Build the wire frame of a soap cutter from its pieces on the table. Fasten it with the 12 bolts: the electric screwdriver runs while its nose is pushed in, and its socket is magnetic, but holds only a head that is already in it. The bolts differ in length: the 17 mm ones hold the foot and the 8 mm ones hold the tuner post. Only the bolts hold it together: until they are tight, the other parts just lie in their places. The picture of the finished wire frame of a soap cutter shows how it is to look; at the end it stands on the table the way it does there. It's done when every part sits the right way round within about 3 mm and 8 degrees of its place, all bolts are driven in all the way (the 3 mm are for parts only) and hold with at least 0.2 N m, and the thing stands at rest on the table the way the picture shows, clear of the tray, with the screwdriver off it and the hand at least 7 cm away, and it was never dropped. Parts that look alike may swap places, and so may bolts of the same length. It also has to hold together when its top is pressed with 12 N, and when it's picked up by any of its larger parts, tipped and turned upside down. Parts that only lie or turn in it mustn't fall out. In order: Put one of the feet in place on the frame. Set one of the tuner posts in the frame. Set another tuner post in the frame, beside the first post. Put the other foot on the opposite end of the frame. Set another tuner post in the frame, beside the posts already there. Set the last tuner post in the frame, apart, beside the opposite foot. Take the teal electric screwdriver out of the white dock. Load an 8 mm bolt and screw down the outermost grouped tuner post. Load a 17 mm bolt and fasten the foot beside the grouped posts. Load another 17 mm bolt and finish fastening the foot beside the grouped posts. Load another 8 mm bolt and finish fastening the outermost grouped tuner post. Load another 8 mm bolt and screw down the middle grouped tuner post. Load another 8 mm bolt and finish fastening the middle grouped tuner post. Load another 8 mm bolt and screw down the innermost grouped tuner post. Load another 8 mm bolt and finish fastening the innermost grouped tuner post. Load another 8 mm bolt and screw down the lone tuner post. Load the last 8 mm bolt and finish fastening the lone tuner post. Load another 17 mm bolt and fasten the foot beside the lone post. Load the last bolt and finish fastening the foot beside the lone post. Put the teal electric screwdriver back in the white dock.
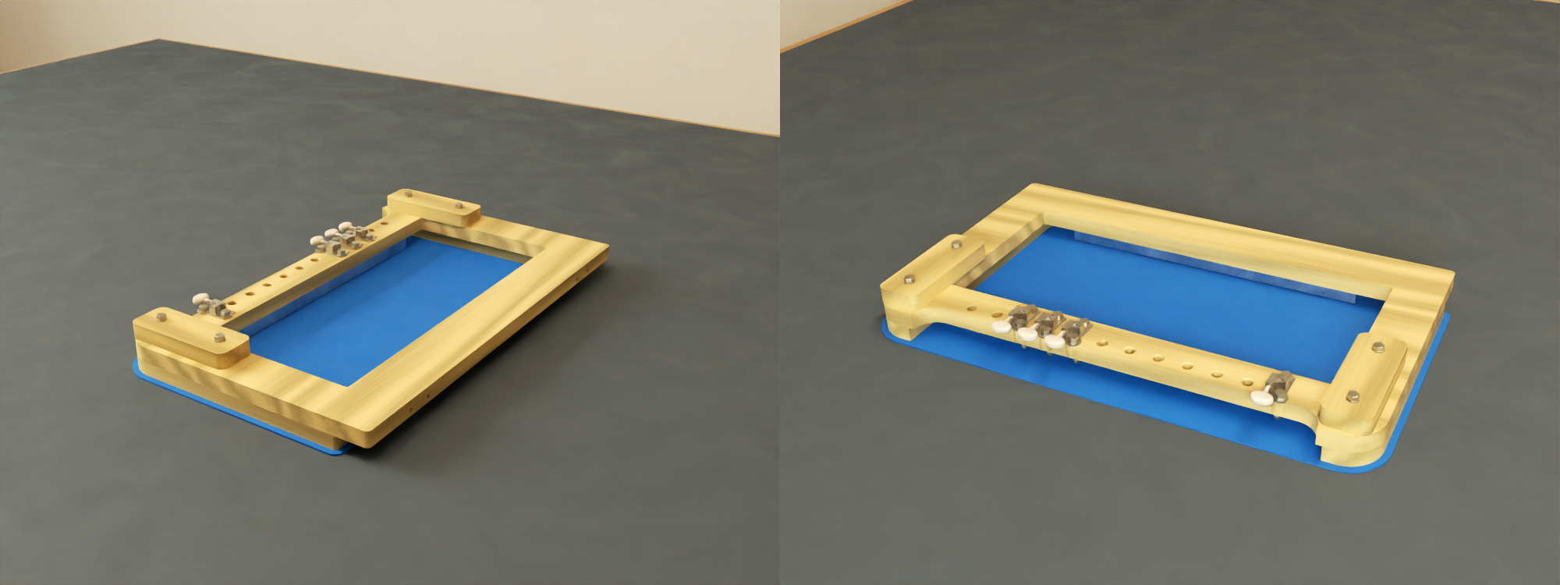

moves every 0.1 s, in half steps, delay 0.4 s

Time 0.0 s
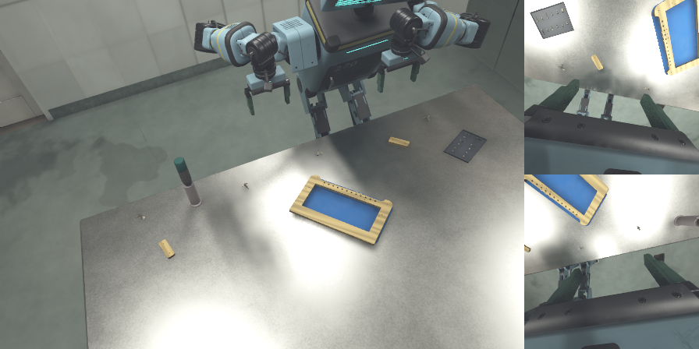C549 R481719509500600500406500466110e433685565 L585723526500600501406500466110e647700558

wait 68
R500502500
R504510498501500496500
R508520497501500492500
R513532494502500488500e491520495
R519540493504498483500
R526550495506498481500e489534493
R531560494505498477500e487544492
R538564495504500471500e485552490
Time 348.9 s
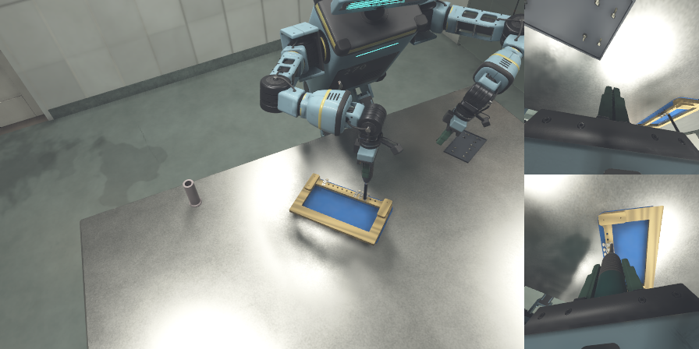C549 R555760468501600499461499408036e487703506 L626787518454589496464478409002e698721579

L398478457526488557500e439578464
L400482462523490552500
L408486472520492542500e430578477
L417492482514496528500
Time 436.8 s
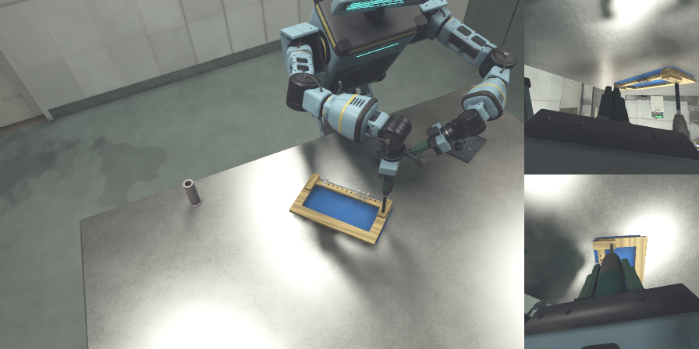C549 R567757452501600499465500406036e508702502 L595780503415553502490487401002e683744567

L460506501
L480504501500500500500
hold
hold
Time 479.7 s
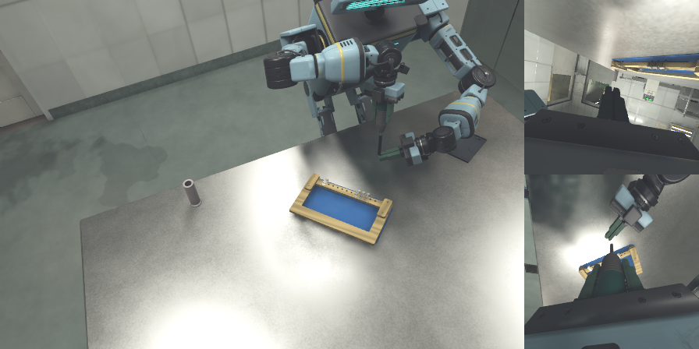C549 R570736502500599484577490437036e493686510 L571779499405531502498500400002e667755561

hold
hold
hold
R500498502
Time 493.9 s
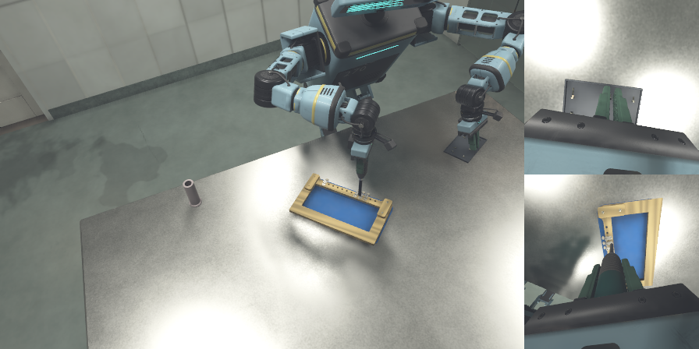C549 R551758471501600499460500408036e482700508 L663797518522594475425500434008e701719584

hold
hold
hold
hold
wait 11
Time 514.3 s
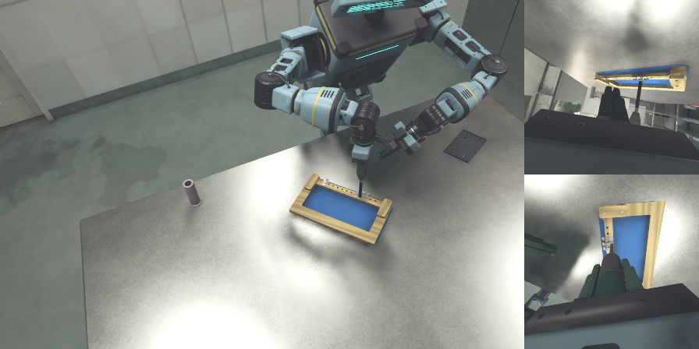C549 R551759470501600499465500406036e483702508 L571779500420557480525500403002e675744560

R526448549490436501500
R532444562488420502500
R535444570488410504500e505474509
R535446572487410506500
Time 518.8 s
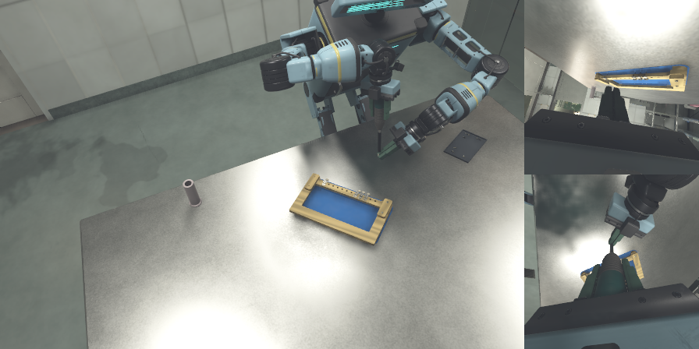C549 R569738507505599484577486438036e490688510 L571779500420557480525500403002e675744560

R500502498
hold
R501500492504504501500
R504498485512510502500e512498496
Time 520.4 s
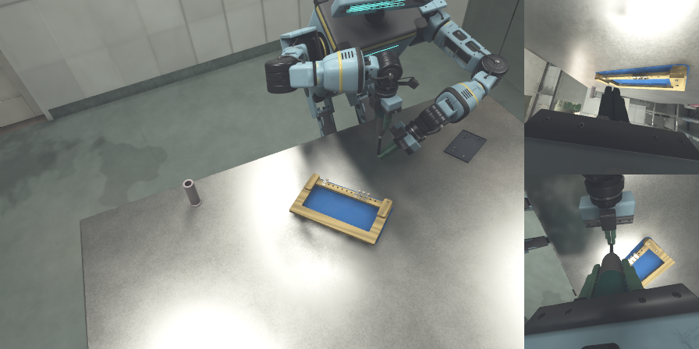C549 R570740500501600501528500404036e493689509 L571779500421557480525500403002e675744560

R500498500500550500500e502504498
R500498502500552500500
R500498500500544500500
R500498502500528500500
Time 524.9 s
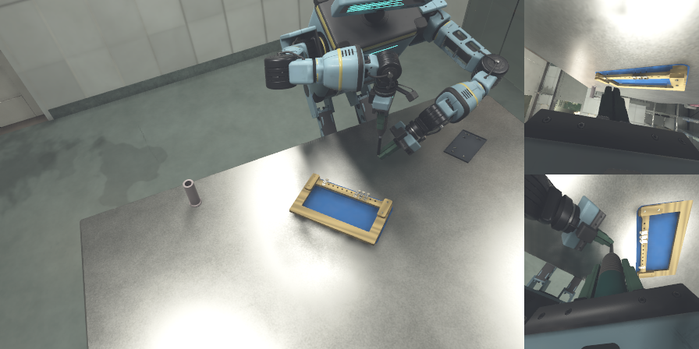C549 R570740501502600499460500408036e492687510 L571779500420557480525500403002e675744560

R500492500 L508492503
R495488493 L523486505
R488490481 L539480509499502496500
R475502465 L558482515496504488500
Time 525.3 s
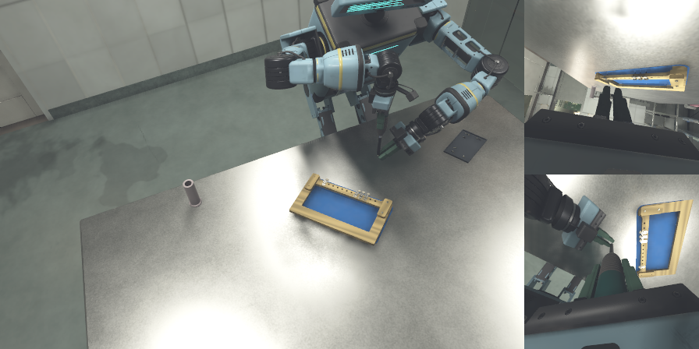C549 R570740501501600499460500408036e493687510 L571779500420557480525500403008e675744560

R463518446 L575492519495508478500
R453534435 L592508522494514469500e542458527
R449544430 L602520523493518459500
R451548432 L608528526492522451500
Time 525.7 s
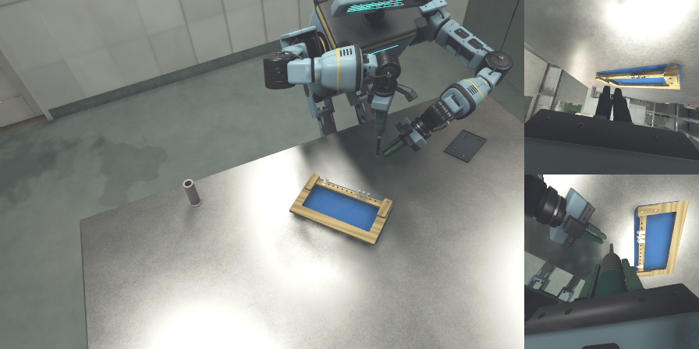C549 R567739497501600499460500408036e491688510 L580776502422560480523498403008e681741563

R458548439 L610534528493524446500
R470544453e488522498 L610532526495526448500e522456517
R482538472 L604532525498526452500
R492526487 L604530525500526452500
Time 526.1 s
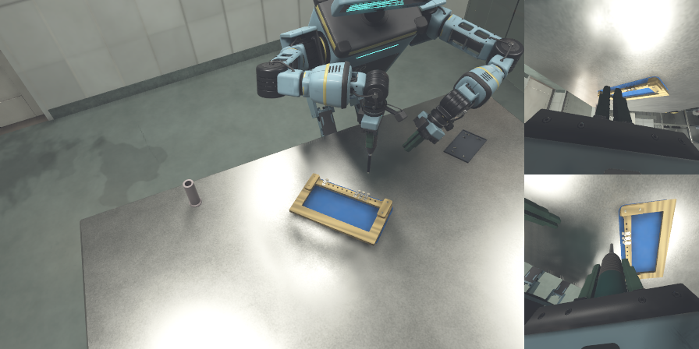C549 R558746484501600499460500408036e485693510 L598778506437576484512489401008e688734568

R498514496 L612528528502528451500e512468515
R500506498 L610528528504528453500
R502502500 L600532523507526457500
L577536518508522465500
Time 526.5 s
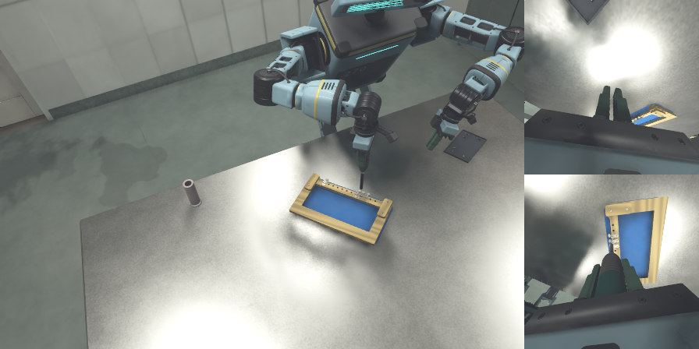C549 R552756475501600499460500408036e482699509 L620785512465593490489485402008e693726572

R500498500 L552538513505514475500
L529534508502508486500
L511526505
R500498500 L502516500
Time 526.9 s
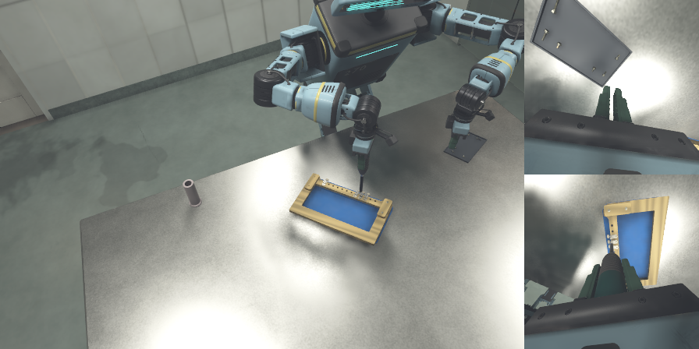C549 R552758475501600499460500408036e482700508 L644792518498600497464497407008e695721575

hold
hold
hold
hold
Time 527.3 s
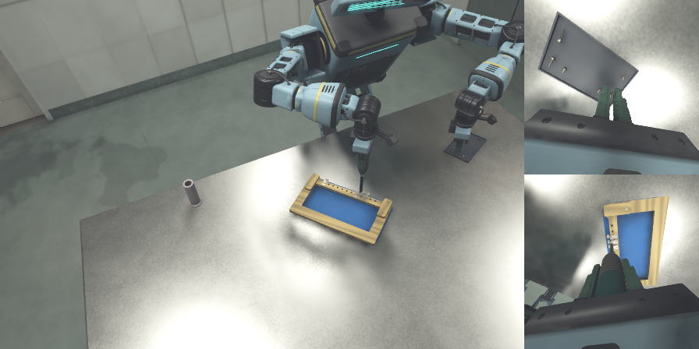C549 R552758475501600499460500408036e482700508 L648798519504600498461500408008e695723575

hold
hold
hold
hold
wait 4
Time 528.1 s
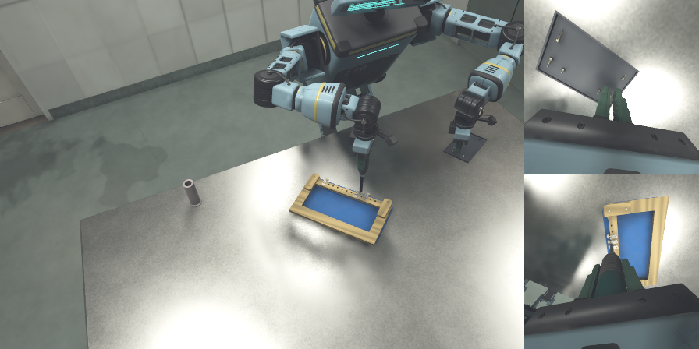C549 R552758475501600499460500408036e482700508 L648798518504600498461500408008e695723575

hold
hold
hold
hold
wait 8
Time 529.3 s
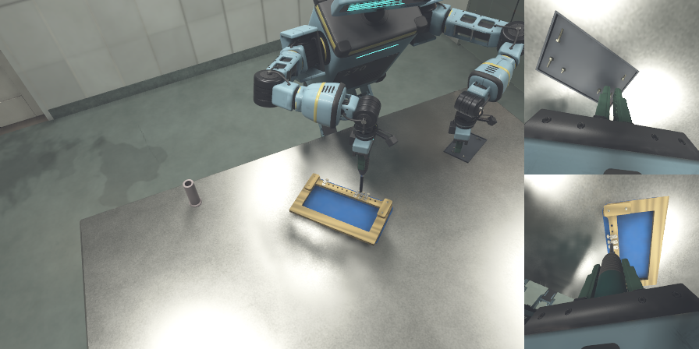C549 R552758475501600499460500408036e482700508 L648798518504600498461500408008e695723575

hold
hold
hold
hold
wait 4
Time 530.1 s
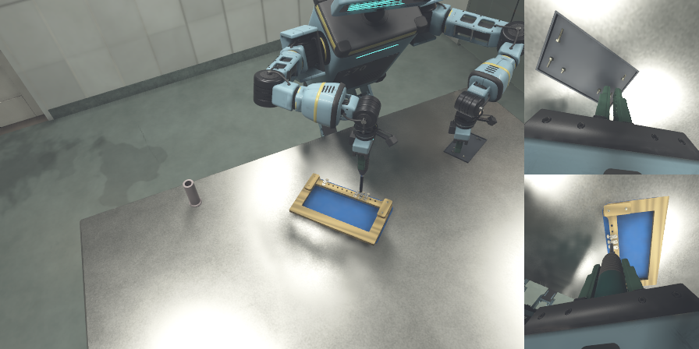C549 R552758475501600499460500408036e482700508 L648798518504600498461500408008e695723575

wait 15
R500498500 L498502502
R500500500 L498506500500502500500
R500502500 L500510500
R500504500 L500512500500504500500e498498496
L498512500500504500500
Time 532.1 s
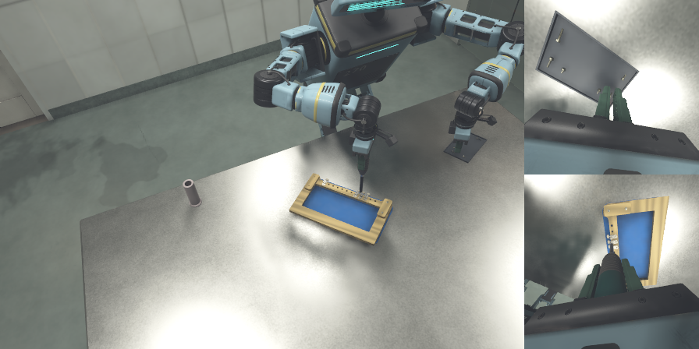C549 R552758475501600499460500408036e482700508 L648798518504600498461500408008e695723575

R500502500 L498510498500504500500
R500502500 L500506498
R500504500 L500504500500502500500
R500502500
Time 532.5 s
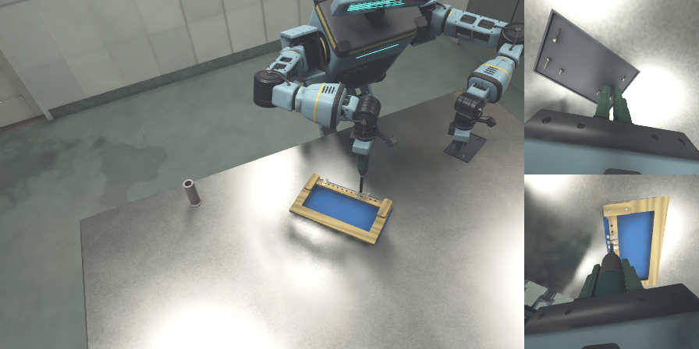C549 R552759475501600499460500408036e482700508 L648800519504600498459500409008e695724575

L500502502
hold
R500498500
hold
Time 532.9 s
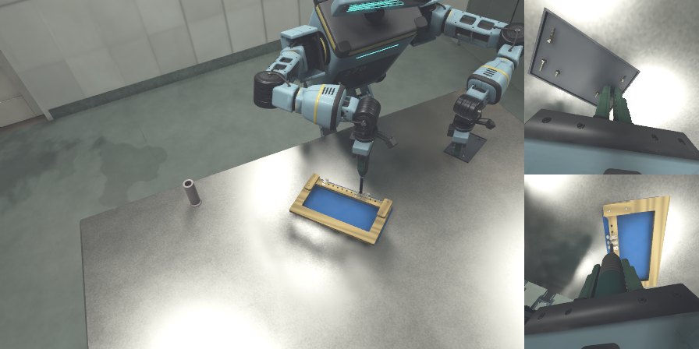C549 R552760474501600499460500408036e482701508 L648802518504600498457500410008e695724574

hold
R500498500
hold
hold
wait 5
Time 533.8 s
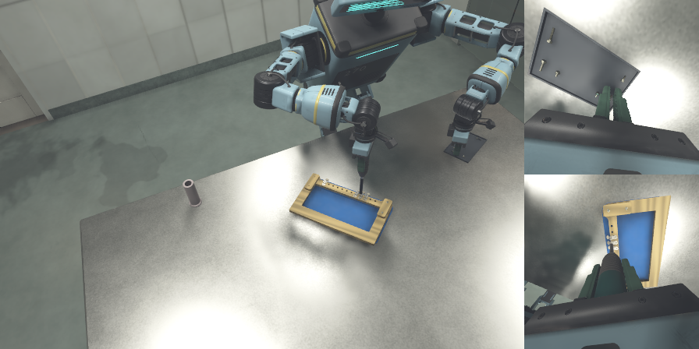C549 R552760474501600499460500408036e482701508 L648802518504600498457500410008e695724574

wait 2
L500502500500500500492
R500500500
R500504500
R500508500
R500510500
R500512500
hold
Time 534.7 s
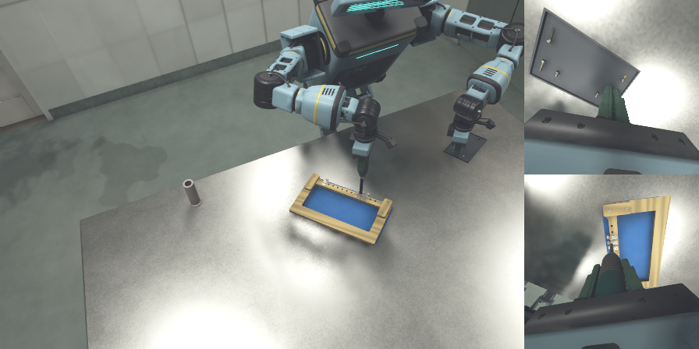C549 R552760474501600499460500408036e482701508 L648802518504600498457500410002e695724574

R500510500
hold
hold
hold
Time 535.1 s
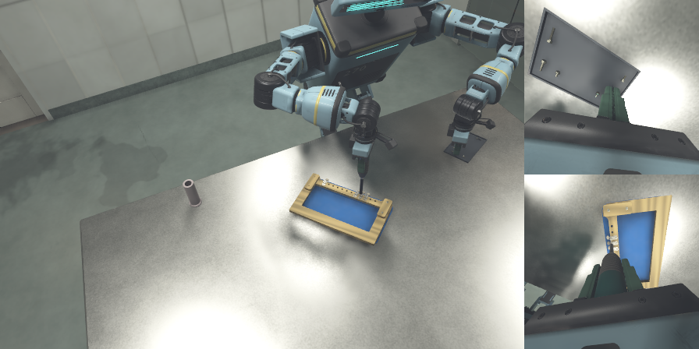C549 R552761475501600499460500408036e482702508 L648802518504600498457500410002e695724574

hold
R500508498
hold
hold
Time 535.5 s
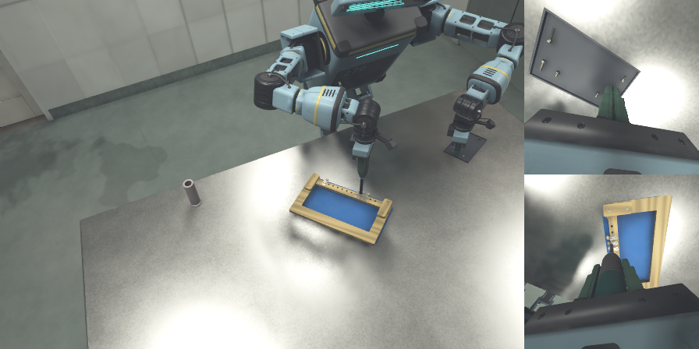C549 R552761475501600499460500408036e482702508 L648802518504600498457500410002e695724574

hold
R498508500
hold
hold
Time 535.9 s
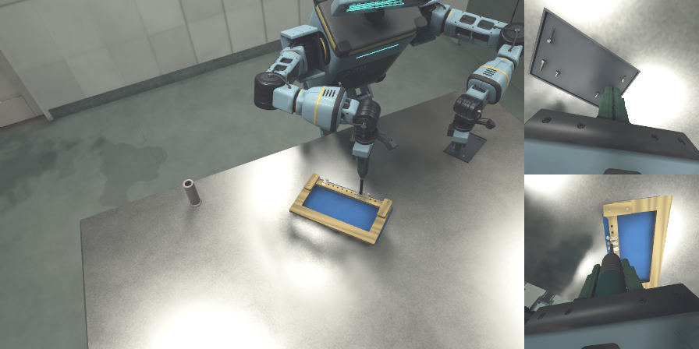C549 R552761474501600500460500408036e482702508 L648802518504600498457500410002e695724574

R500508498
R500508500
R500508500
hold
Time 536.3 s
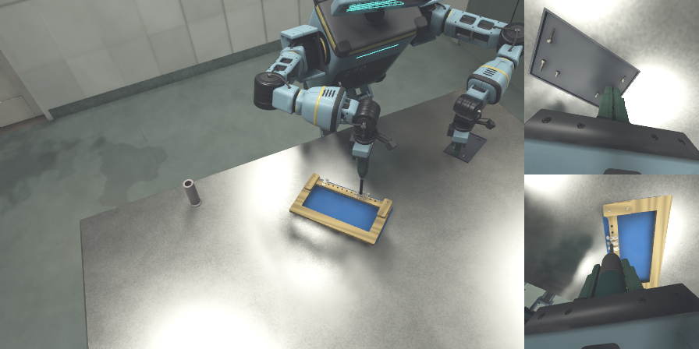C549 R552762475501600499460500408036e482702508 L648802518504600498457500410002e695724574

hold
R500508500
hold
hold
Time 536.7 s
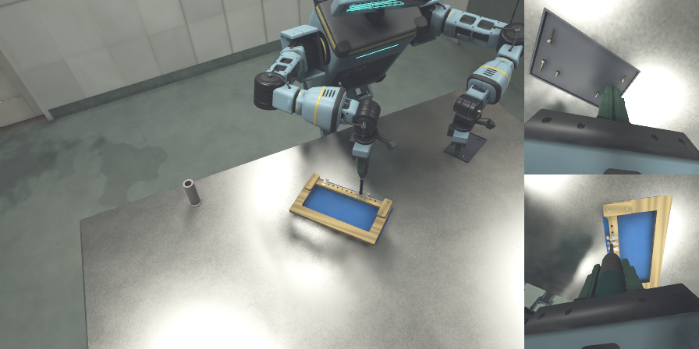C549 R552762475501600499460500408036e482702508 L648802518504600498457500410002e695724574

R500508498
hold
hold
R500508500
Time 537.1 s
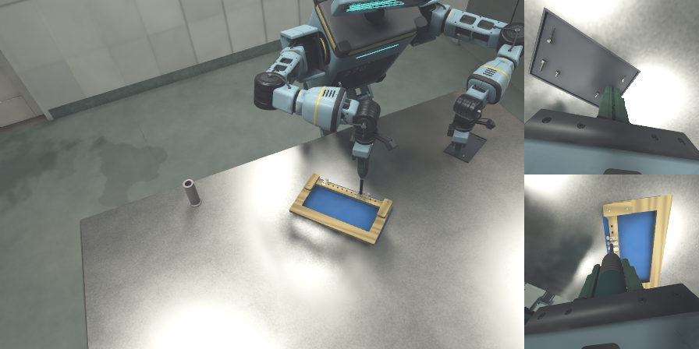C549 R552762475501600499460500408036e482702508 L648802518504600498457500410002e695724574

hold
hold
hold
hold
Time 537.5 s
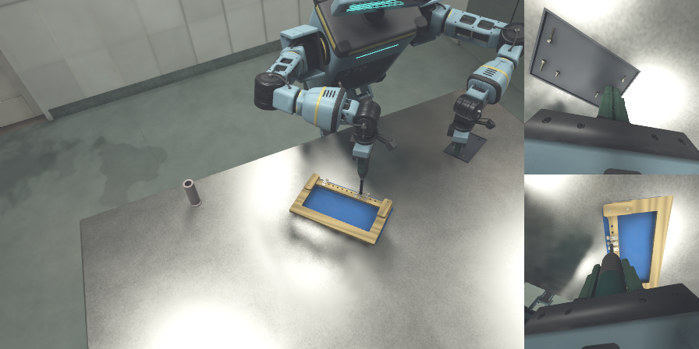C549 R553762474501600500461500408036e482702508 L648802518504600498457500410002e695724574

hold
hold
hold
hold
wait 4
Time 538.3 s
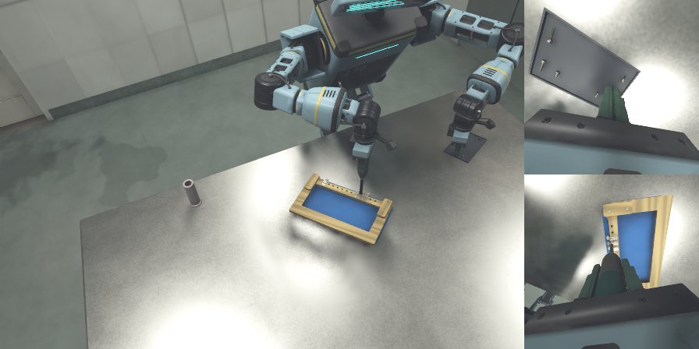C549 R553762474501600499460500408036e482702508 L648802518504600498457500410002e695724574

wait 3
R500506500500498500500 L500500500
R500502500500496500500 L500496500
R500498500500494500500 L498484498
R500494500500494500500 L494468497500500502500
R500492500 L479458495501496510500
R500488500498498500500 L459454491501492522500
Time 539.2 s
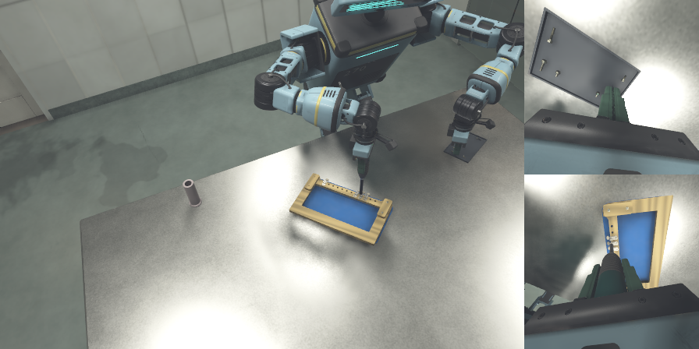C549 R553762474501600499462500408036e482702508 L648802518504600498457500410002e695724574

R500486500 L431460485503488536500
L408470478504486550500e493520489
Re500494502 L391478472505482558500
R498500500502500500500 L385478468508480563500
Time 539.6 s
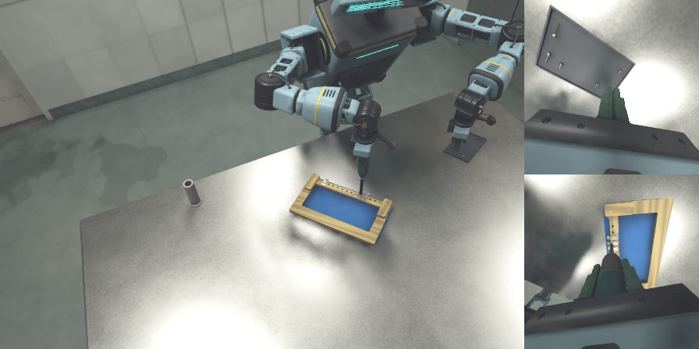C549 R553761474501600499464500407036e482702508 L643793517496600498460497408002e695722574

L379474465511482567500
L375478468513482569500
L375472466515482569500
L381472465517484566500e451580476
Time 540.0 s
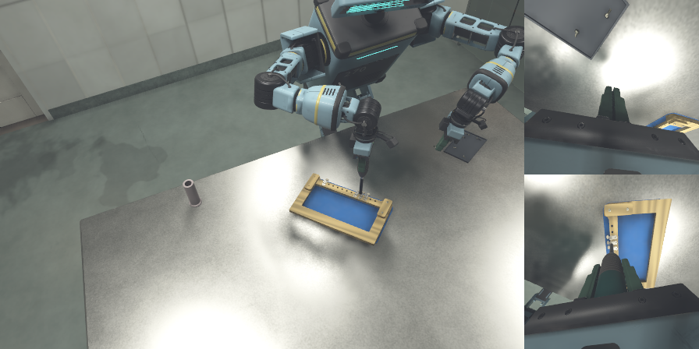C549 R552760474501600499465499406036e482702508 L624788512463593500473489404002e693726572

L387476466518488560500
L393480471515492553500
L405486482511494539500
L418498490507496523500e449532482
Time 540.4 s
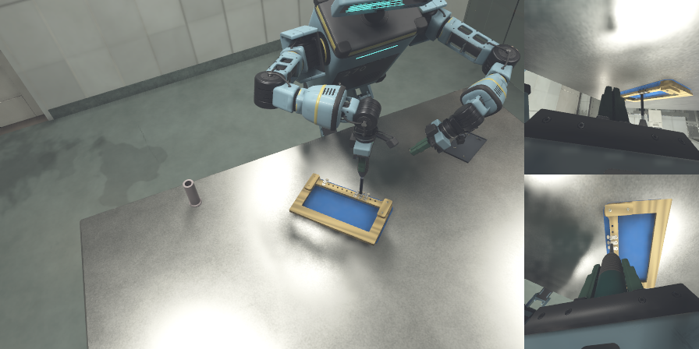C549 R552760474501600499465500406036e482701508 L595782504420560501492492401002e683744566

L439504498503498510500
R500498500 L460506501
L480504501
L492502501
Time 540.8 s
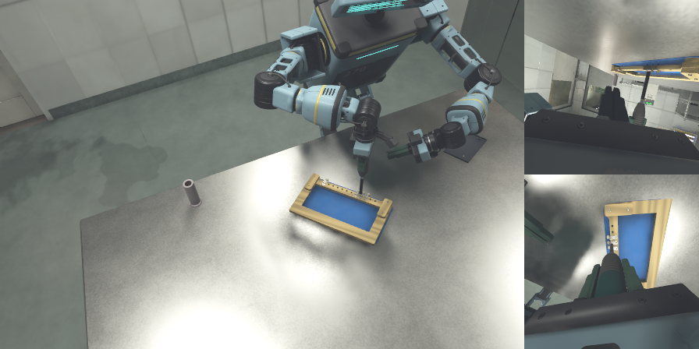C549 R552760474501600499465500406036e482701508 L576779500406535502498499400002e673755563

hold
hold
hold
hold
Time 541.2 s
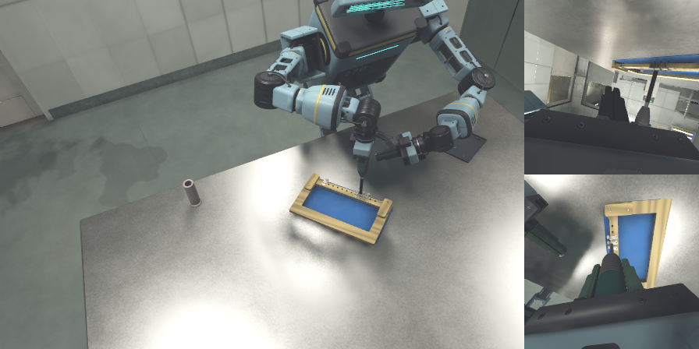C549 R552760474501600499465500406036e482701508 L569779500406533502498500400002e667757560

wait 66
R500496500
R500490502500498500500
R502482504498494500500
R507470511496482501500
R511458521496468501500
R516450534494450501500e501474508
R522446546490434503500
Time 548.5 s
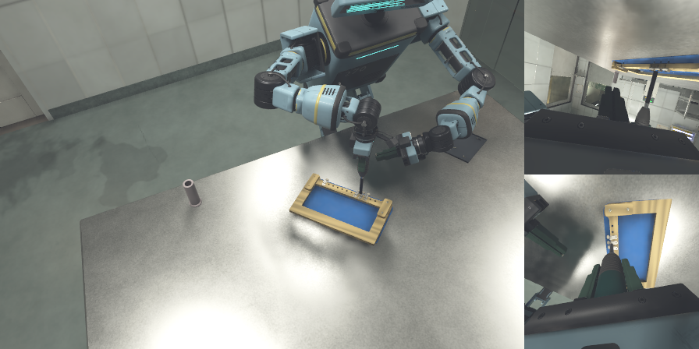C549 R552759475501600499466500406036e482701508 L569780500406533502498500400002e667757560

R529442555489418505500
R532444560489410507500e515472506
R532448562489410509500
R532454564489418509500
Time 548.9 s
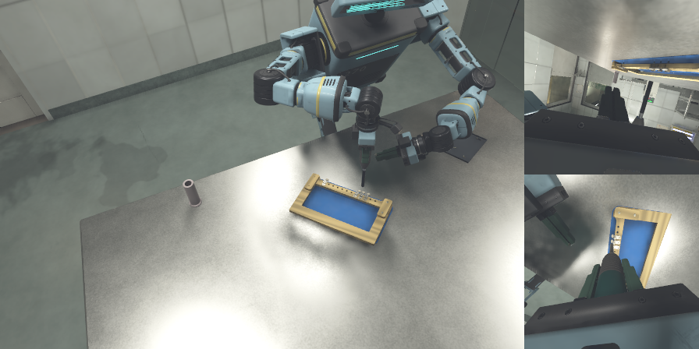C549 R555750480501600495494495400036e483696510 L569779500406533502498500400002e667757560

R530466561491436509500e523474503
R527480555495456507500
R524494549496476502500
R519502540498490500500
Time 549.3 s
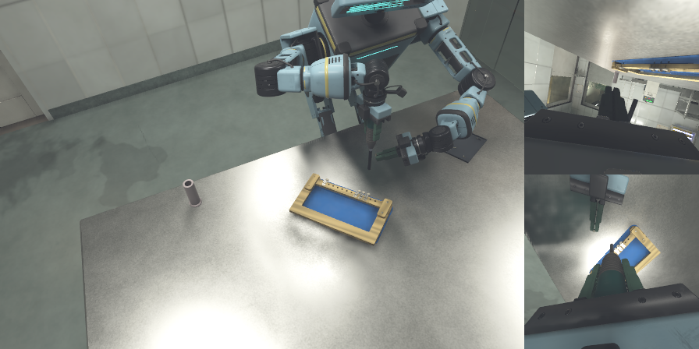C549 R561740491500599488549489414036e485692510 L569780500406533502498500400002e667757560

R513504526
R508502515
R505500507
R503498506
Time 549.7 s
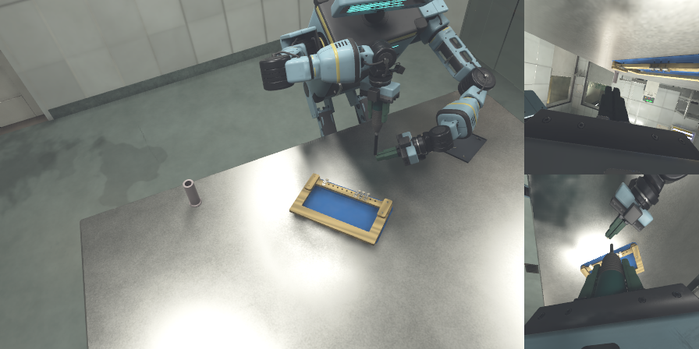C549 R567736503500599483577489437036e490688511 L569779500406533502498500400002e667757560

hold
R500498502
R500498502
hold
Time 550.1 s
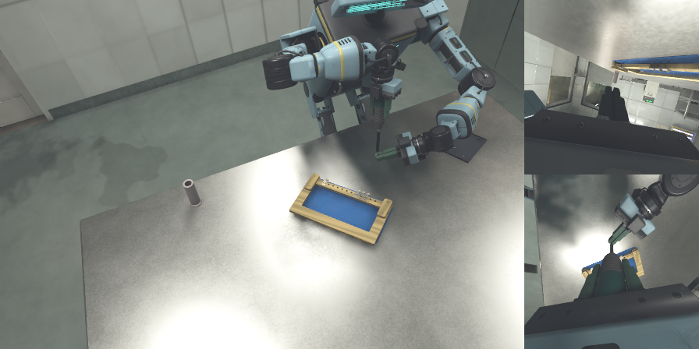C549 R569737507501598483578489438036e492687510 L569779500406533502498500400002e667757560

R500498502
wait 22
R500502500
R498504498
R493506495
R491508495
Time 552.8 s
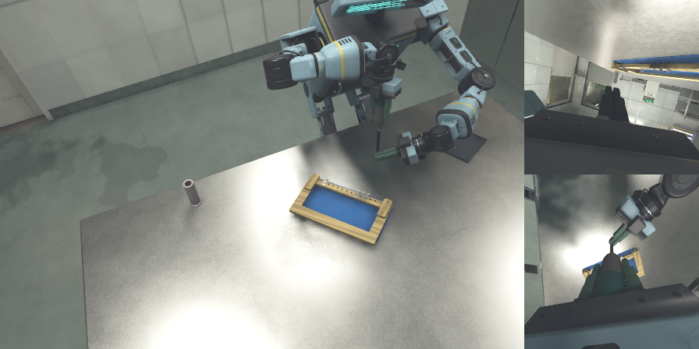C549 R569737508501599483578489438036e492687510 L569779500406533502498500400002e667757560

R494508497
R498506498
Re500496502
R500502500
